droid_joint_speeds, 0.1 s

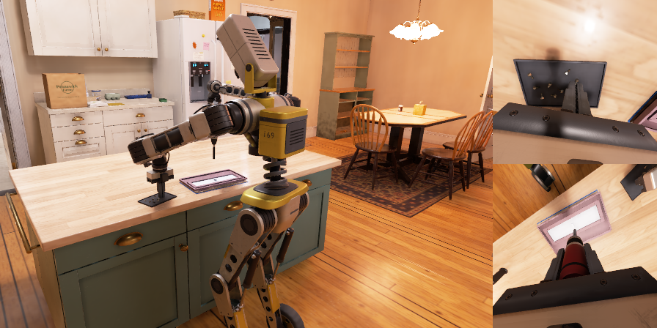R joints 91 39 -78 104 -86 101 -86, 428 -144 282, 0 2 -100, 48 88 2, 35. L joints 62 32 -86 81 -112 76 44, 473 156 15, 0 0 -100, -12 -99 0, 2. Torso joints 428. Base. Camera -730 1027 620, 60 -74 -30, -77 -63 2

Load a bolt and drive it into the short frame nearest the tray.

[-0.24, -0.20, 0.11, -0.10, -0.05, -0.44, -0.45, 1.00, 0.05, 0.21, 0.10, 0.22, 0.18, -0.06, -0.42, 1.00, 0.000, 0.000, 0.000, 0.00]
